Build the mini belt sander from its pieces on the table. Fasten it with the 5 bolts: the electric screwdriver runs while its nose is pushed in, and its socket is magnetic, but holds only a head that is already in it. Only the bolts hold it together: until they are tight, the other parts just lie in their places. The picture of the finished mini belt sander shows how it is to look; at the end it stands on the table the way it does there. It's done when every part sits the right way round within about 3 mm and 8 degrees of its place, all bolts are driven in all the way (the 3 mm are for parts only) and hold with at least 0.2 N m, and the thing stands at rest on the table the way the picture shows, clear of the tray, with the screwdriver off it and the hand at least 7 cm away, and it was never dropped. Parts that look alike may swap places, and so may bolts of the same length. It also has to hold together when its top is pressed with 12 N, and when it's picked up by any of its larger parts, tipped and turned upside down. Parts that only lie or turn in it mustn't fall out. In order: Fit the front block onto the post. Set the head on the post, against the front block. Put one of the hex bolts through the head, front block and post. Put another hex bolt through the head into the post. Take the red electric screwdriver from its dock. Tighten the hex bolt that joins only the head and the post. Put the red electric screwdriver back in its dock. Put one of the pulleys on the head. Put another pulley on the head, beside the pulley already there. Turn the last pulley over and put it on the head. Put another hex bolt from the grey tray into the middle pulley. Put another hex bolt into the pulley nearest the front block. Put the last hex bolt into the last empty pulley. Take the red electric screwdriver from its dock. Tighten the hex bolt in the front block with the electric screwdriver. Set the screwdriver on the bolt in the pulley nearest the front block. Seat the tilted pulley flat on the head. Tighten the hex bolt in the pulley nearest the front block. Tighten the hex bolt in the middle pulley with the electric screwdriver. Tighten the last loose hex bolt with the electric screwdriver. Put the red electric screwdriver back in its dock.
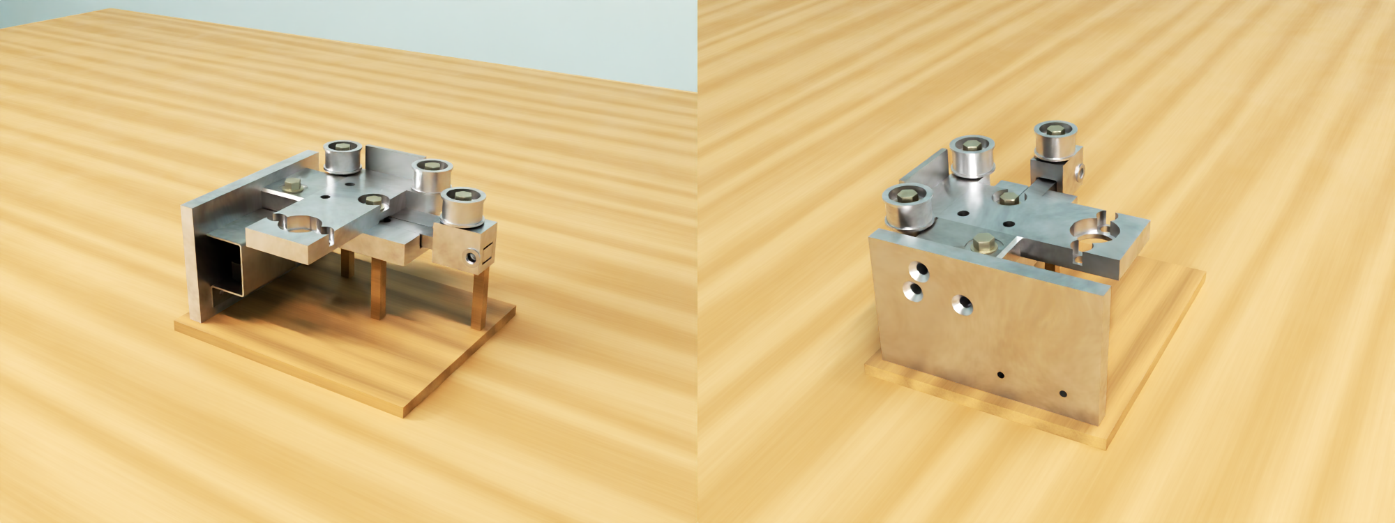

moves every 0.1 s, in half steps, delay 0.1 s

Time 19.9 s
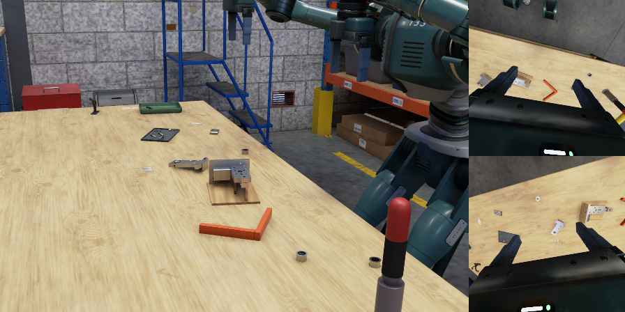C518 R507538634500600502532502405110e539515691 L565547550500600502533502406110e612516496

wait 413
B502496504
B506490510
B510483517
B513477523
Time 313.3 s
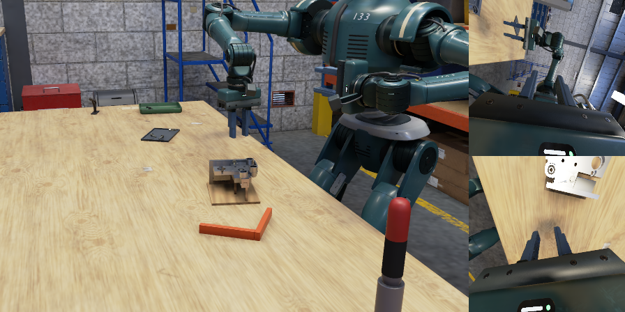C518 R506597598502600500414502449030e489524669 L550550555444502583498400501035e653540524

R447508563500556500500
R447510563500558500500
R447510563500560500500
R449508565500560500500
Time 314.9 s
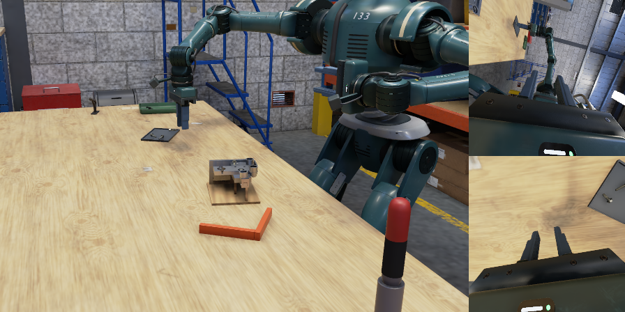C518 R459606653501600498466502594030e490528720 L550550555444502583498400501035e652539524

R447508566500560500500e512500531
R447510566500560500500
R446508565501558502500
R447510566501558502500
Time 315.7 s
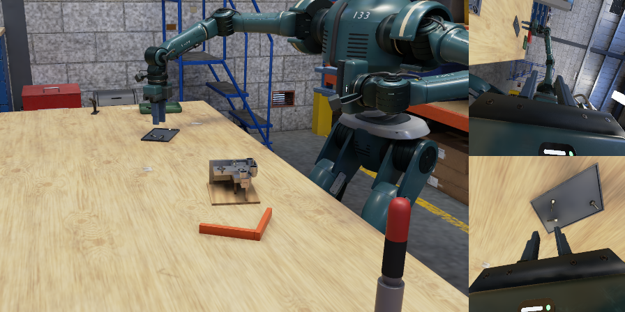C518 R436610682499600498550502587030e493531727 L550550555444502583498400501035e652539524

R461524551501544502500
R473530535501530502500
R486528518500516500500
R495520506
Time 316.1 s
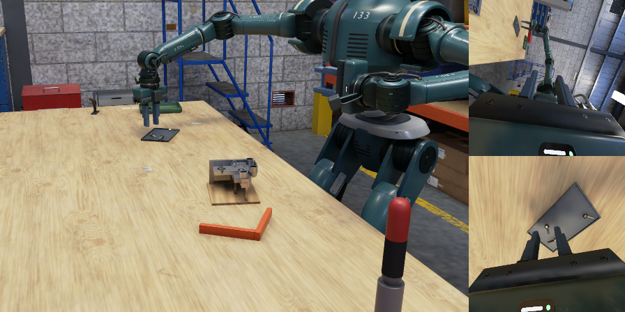C518 R430616691499600499569502572030e493533725 L550550555444502583498400501035e652539524

hold
hold
R500500500
hold
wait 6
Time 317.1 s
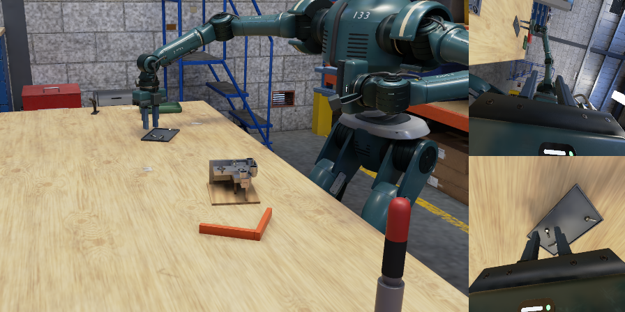C518 R430617691499600499569502572030e493534725 L550550555444502583498400501035e652539524

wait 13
R500506500500500500496
R499516498
R497524500500498500497
R497526500
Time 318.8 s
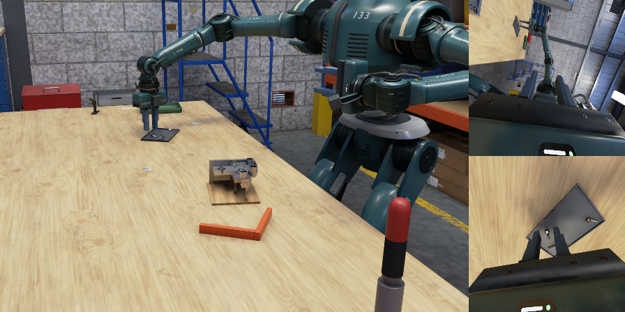C518 R429619691499600499569502573023e492535724 L550550555444502583498400501035e652539524

R500522500
R500516500
R498510501
hold
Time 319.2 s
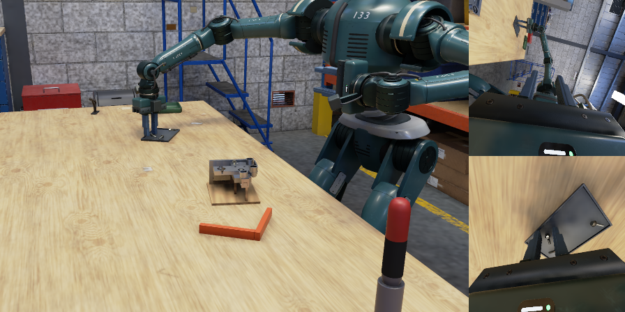C518 R429623691499600498568502573022e492537723 L550550555444502583498400501035e652539524

hold
R500504500500500500496
hold
R501504502500500500496
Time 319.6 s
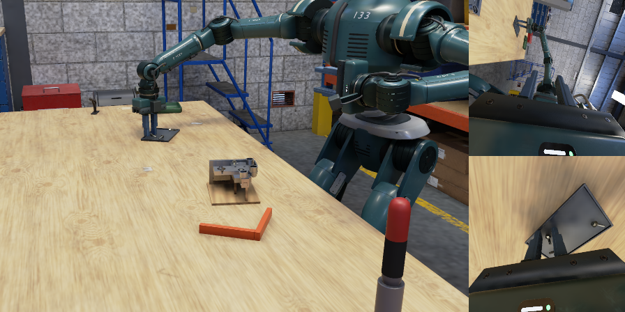C518 R429623691498600498568503573018e492537723 L550550555444502583498400501035e652539524

R501502502502500499496e498494497
R502502503502500499496
R501502502502500499496
R501502502500500500497
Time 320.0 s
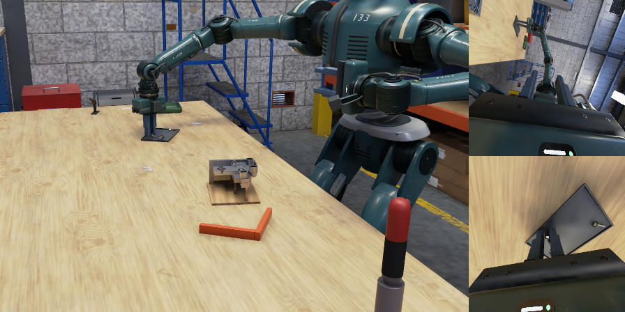C518 R429623691498600499568502573011e492536722 L550550554444502583498400501035e653540524

R501502502500500500497
hold
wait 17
R500498500500500500495
R500486500
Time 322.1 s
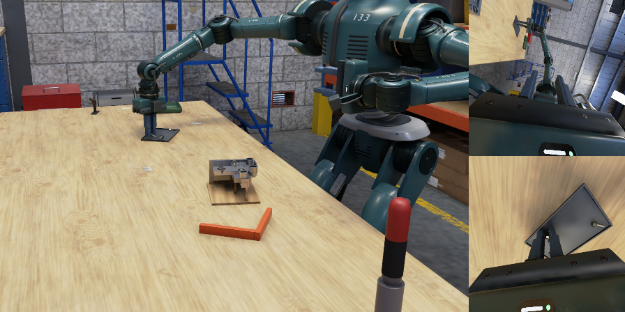C518 R429623691498600498568502573011e492536723 L550550555444502583498400501035e653540524

R500466497498498501500
R506440488497492502500
R515434474491482504500
R529452451482466509500
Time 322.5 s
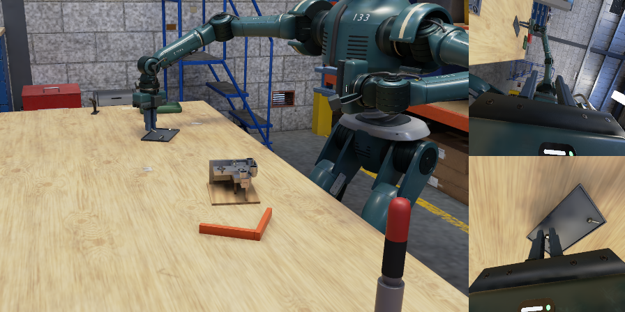C518 R430614689497600497566504575011e494532727 L550550555444502583498400501035e653540524

R540474436475452513500
R546486427472446516500
R546486424472446516500
R546488424471448514500
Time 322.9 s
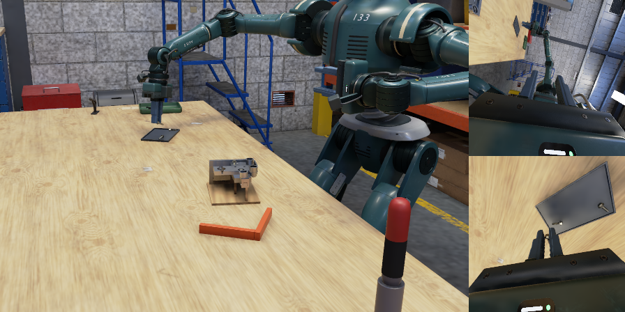C518 R438609675491597478536524590011e498532735 L550550555444502583498400501035e653540524

R547488426470448517500e513500518
R549488424470450520500
R552488419470450520500
R554488418469452522500
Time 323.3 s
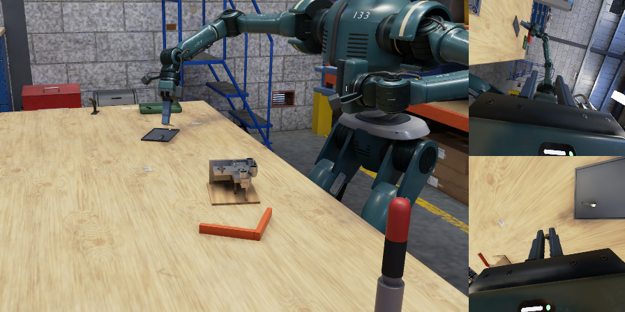C518 R448606659491589455497545589011e500532738 L550550555444502583498400501035e652539524

R554484415468454524500
R556482414466456528500
R559484412466458528500
R563484409465460530500
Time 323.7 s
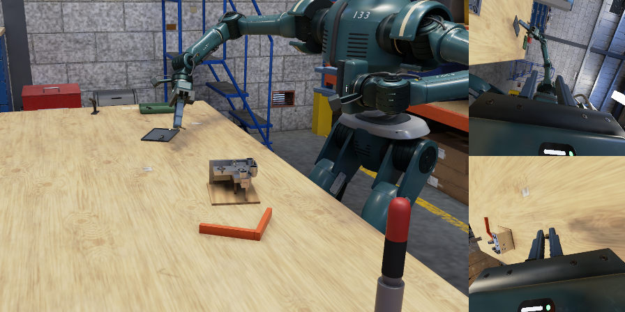C518 R460602641494575434461559570011e500535738 L550550555444502583498400501035e652539524

R564482408465464530500
R563482409468468531500e484520475
R560482409469472532500
R560480409470478534500
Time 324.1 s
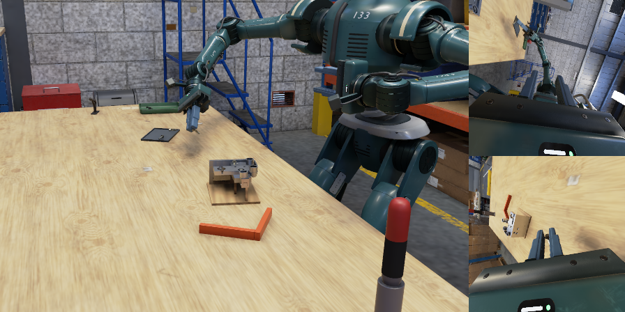C518 R472598624498559419436561546011e498539735 L550550555444502583498400501035e652539524

R560482416472482530500
R551486431478488524500e467470438
R541490445483492520500e464448427
R533490451485494521500
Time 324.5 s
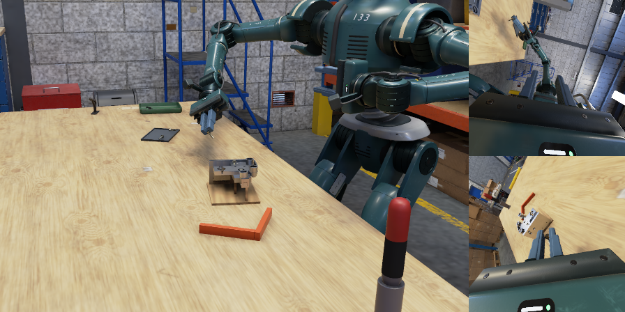C518 R484595607499542409418552525011e493539725 L550550555444502583498400501035e653540524

R540492443485494523500
R548488427483494527500e480502418
R555486420484496532500e483514413
R558484417486500532500
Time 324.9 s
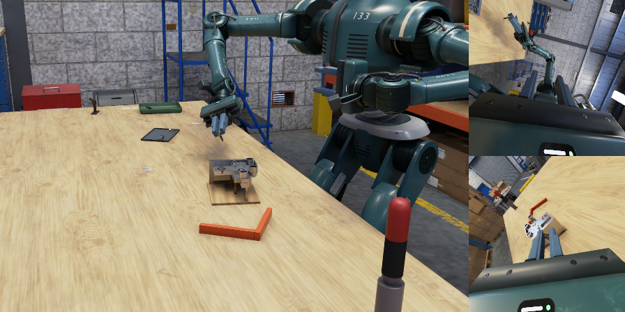C518 R494592593496530405408537515011e486535704 L550550555444502583498400501035e652539524

R558484417489502533500e493508396
R556482417491504532500e503516399 Le500494500
R555488420492506530500
R555486420494506529500
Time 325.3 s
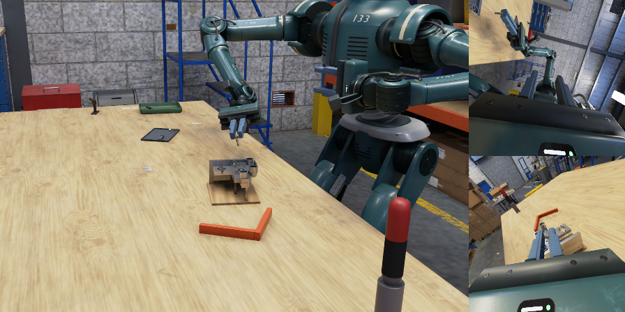C518 R507589576489521403402516515011e486537682 L550550555444502583498400501035e653539524

R549498434495506524500
R536510451497504517500
R520518473497502510500
R506520491
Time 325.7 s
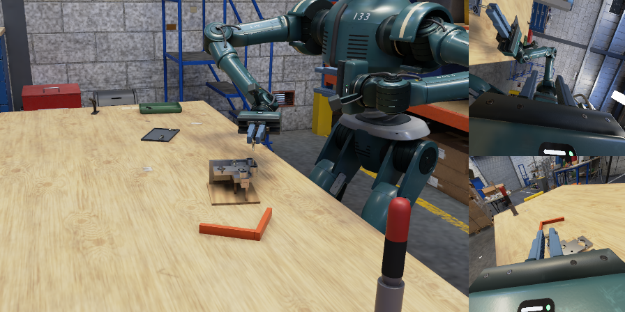C518 R516589563482516403402502518011e490541668 L550550555444502583498400501035e652540524

R500516500
hold
hold
hold
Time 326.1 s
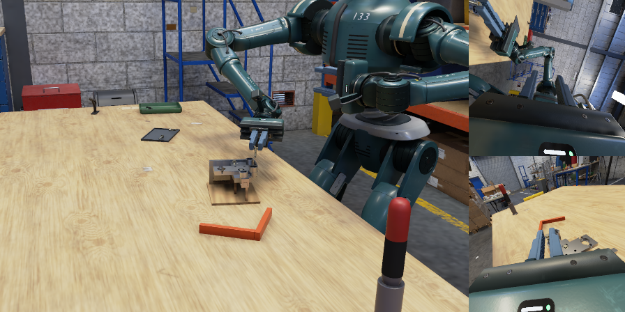C518 R516592563482515403402501518011e491543667 L550550555444502583498400501035e653540524

hold
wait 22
R499500496
R496500488
R496502481
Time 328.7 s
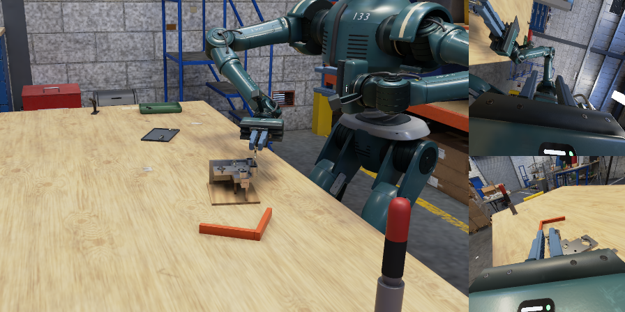C518 R516592562482515403402501518011e491543667 L550550555444502583498400501035e653540524

R493510478e507500480
R496516481
R497516490
R499512498
